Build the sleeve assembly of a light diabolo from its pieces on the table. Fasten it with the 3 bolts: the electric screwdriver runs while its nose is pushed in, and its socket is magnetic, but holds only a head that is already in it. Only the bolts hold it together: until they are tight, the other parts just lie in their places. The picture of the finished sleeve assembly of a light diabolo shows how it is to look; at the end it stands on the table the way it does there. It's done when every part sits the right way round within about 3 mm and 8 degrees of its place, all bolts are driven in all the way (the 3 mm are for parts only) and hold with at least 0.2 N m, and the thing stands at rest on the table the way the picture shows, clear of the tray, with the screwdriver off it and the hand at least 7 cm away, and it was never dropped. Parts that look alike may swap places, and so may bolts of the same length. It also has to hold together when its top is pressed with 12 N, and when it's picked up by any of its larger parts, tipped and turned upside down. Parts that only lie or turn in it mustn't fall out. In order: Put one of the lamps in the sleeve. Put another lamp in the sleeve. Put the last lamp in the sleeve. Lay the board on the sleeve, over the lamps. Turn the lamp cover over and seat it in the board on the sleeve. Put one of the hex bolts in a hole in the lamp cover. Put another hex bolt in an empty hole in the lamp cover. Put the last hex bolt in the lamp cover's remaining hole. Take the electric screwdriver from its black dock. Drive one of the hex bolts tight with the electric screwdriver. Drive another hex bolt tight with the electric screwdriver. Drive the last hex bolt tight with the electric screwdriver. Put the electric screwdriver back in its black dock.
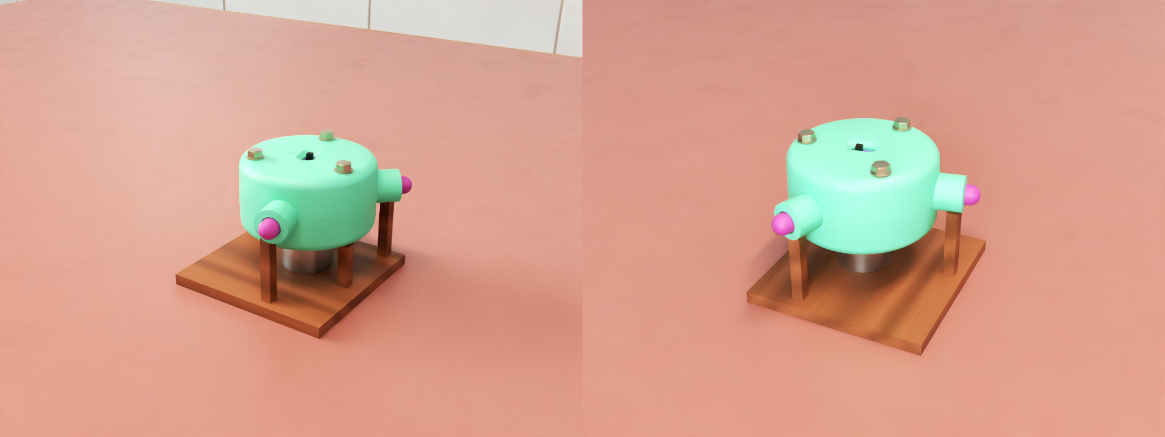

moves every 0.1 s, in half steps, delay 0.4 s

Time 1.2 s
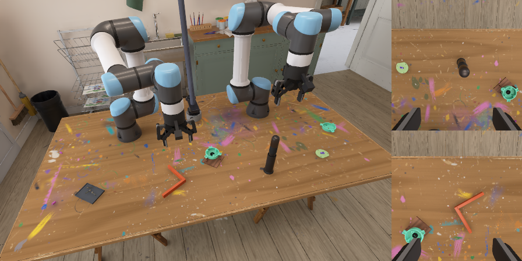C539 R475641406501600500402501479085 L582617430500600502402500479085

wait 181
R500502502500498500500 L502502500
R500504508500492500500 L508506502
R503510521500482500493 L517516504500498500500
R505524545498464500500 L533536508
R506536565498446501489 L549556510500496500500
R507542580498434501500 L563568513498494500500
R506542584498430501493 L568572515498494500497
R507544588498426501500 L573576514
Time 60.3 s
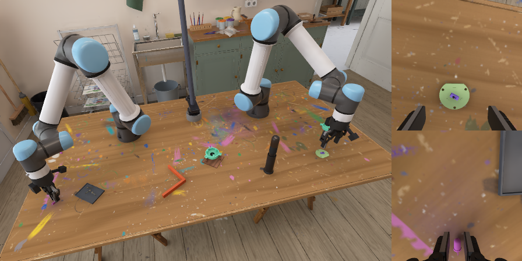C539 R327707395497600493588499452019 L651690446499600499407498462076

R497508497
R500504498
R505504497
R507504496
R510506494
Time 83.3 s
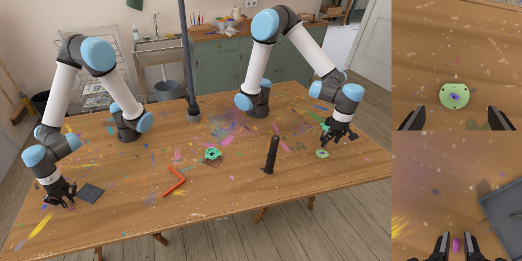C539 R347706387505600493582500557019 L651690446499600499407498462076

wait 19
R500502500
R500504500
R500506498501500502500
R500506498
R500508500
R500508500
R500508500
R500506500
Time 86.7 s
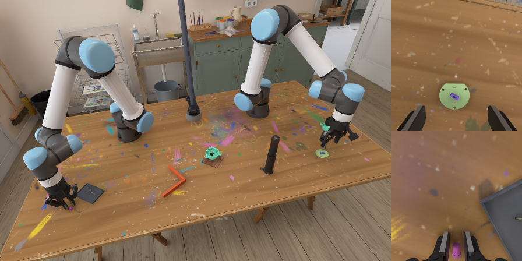C539 R347709387505600494582500557019 L651690446499600499407498462076

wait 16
R500500500500500500489
hold
hold
hold
R500500500500500500497
R500500500500500500505
hold
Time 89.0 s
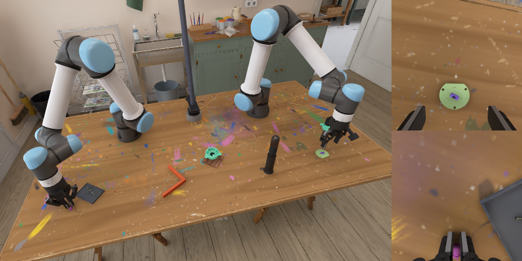C539 R347709387504600494582500557008 L651690446499600499407498462076

hold
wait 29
R500496500
R500490500
R510478502500496500500
R521464507498492500500
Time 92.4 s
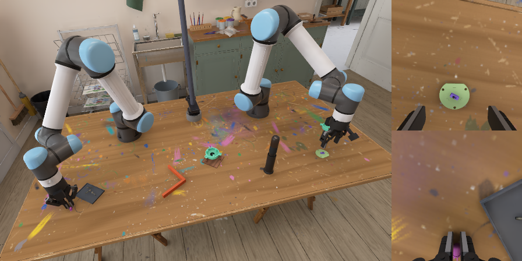C539 R347709387504600494582500557008 L651690446499600499407498462076

R541458516496486499500
R566456527495478497500
R583460531495472497500
R589464532494470499500
R593464533494468499500
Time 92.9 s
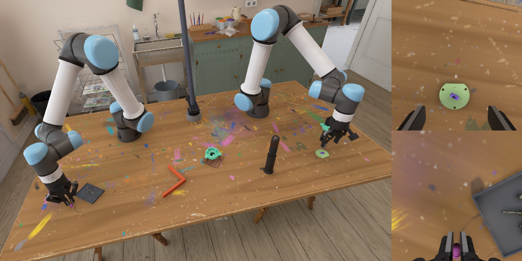C539 R350703388505600492580501561008 L651690446499600499407498462076

R591462531493468496500
R593466531493468496500
R596474536492468498500
R598484539492468498500
R600492537490468498500
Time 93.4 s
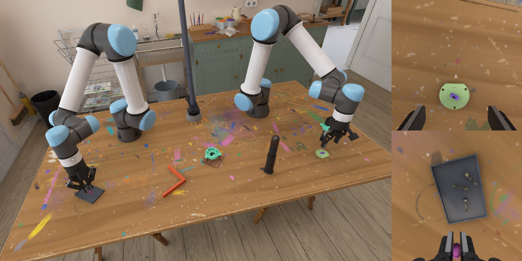C539 R373692397508599488561505579008 L651690446499600499407498462076

R598498537490470498500
R600498539490470500500
R600498537490468500500
R602498536490468500500
R602500538490470500500
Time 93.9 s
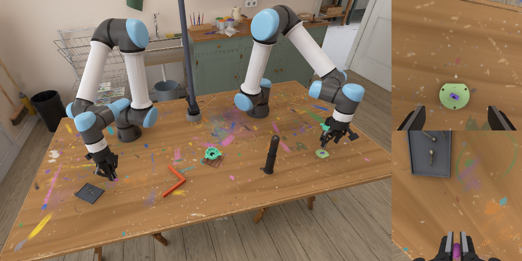C539 R399687407513598483535512593008 L651690446499600499407498462076

R602500538490470500500
R602500538490468500500
R602500538487468501500
R602500538487468501500
R600502539487470501500
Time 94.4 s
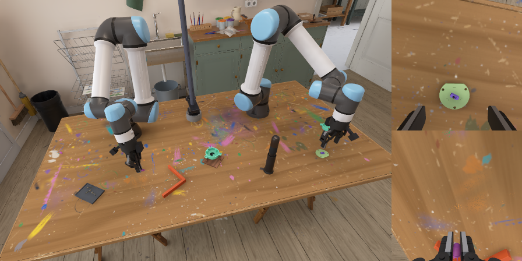C539 R426687417517596478507521597008 L651690446499600499407498462076

R598502539487470501500
R596502536487470501500
R598504537487470501500
R598506537487470503500
R599506535487470503500
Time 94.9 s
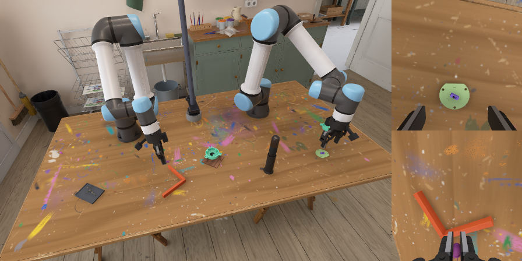C539 R453687428522594473479532592008 L651690446499600499407499462076

R599506533487470503500
R597510532487472503500
R591512531487474503500
R574518526489478501500
R547522518492486500500
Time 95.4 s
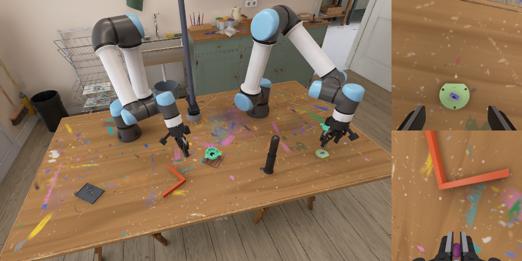C539 R480688438526591469453541578008 L651690446499600499407499462076

R525522508496492499500
R510516502
hold
R500502498
hold
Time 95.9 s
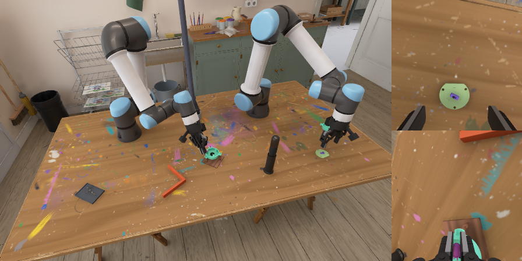C539 R498693445530589465438546564008 L651690446499600499407499462076

hold
hold
hold
hold
hold
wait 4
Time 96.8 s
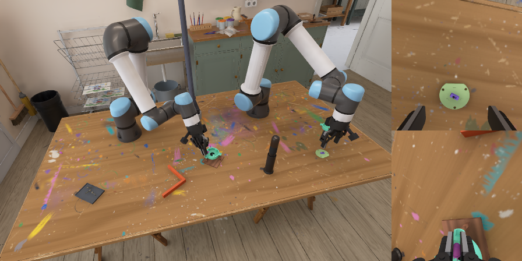C539 R499694445530589465438546563008 L651690446499600499407498462076

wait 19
R499502498
R495504495501500502500
R492506490503500503500
R492506484506500501500
R492508484506500501500
R492510490
R495510495502500500500
R499510498
R502506500
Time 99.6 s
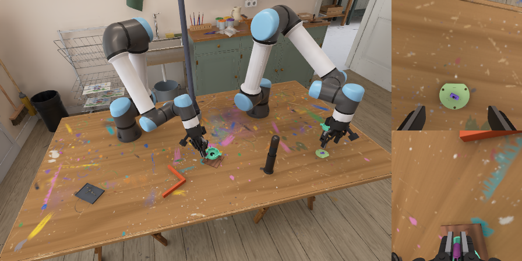C539 R497695443529590468437543565008 L651690446499600499407498462076

R503504503
R503502503
R501504502
R502504500
hold
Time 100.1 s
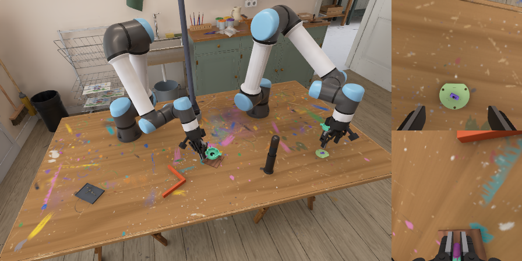C539 R497698442529591469437542565008 L651690446499600499407498462076

R500502500
hold
hold
hold
hold
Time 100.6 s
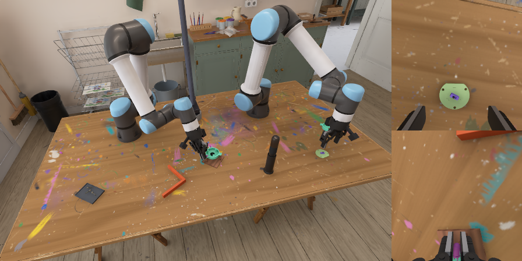C539 R497698442529591469437542565008 L651690446499600499407498462076

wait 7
R500502500500500500514
hold
R500502500500500500496
hold
hold
hold
R500500500500500500503
hold
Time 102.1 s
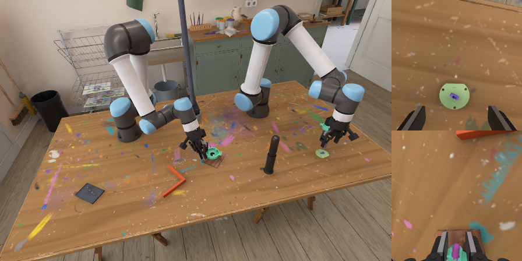C539 R497699442529591469437542565023 L651690446499600499407498462076

R500498500
R498492501
R493484502
R486474507
R481468512
